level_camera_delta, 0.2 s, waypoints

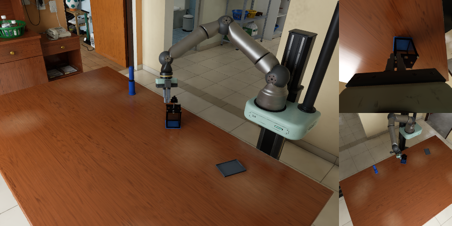R 14 723 1288, 5 94 -33, 98 1 20, 6. Base. Camera 848, 2 53 85, 100 -4 0

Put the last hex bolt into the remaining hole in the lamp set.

R500504500500500500494
